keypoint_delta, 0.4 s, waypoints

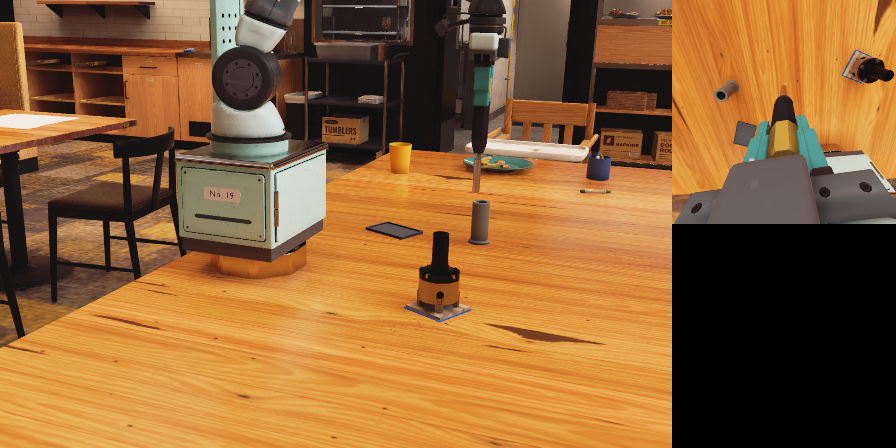R 283 156 1475, 0 100 0, -30 0 -95, 30. Camera 498, 0 27 96, 100 -1 0

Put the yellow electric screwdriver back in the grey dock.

R539517654494500469505500529
